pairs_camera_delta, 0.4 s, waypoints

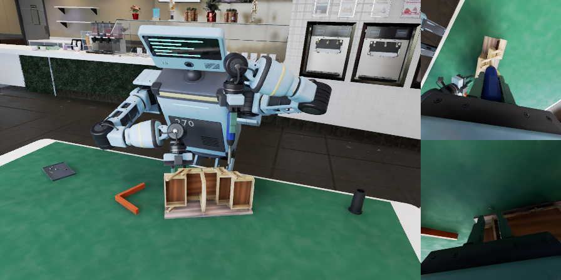R -126 174 1095, 2 100 -2, 99 -2 14, 28. L 71 -42 936, -3 93 38, 13 38 -92, 28. Base. Camera 1386, 3 -93 -38

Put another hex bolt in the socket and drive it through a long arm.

R: position x=+3 y=+11 z=-6 rotation rx=-0.1 ry=+0.0 rz=-0.1 grip=+1 | L: position x=+0 y=+0 z=+0 rotation rx=-0.2 ry=+0.0 rz=+0.1 grip=-28 | base forward=+0 left=+0 turn_left=+0.0
